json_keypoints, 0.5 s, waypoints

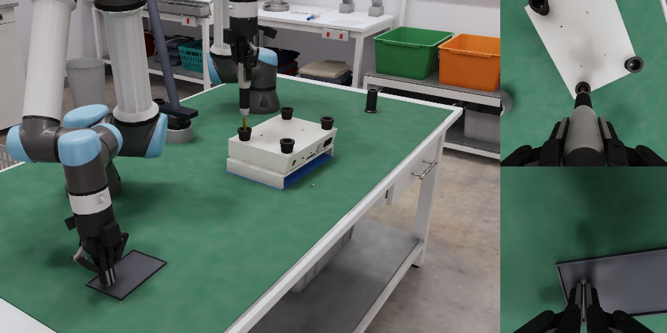R 412 -691 29, 14 -1 -99, 8 100 0, 2. L 330 -83 302, 2 0 -100, 88 -47 2, 34. Camera 1165 -1284 704, -51 75 -43, 83 56 1
{"right": {"points": [395.9, -689.3, 148.2, 411.3, -701.8, 29.3, 413.0, -680.1, 29.3]}, "left": {"points": [328.3, -82.6, 422.2, 354.3, -95.7, 302.7, 306.4, -69.9, 301.8]}}

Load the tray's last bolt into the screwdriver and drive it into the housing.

{"right": {"points": [395.7, -689.3, 146.3, 411.1, -700.9, 27.4, 412.7, -680.9, 27.4]}, "left": {"points": [328.1, -82.3, 416.0, 349.8, -93.1, 296.3, 310.5, -71.9, 295.7]}}
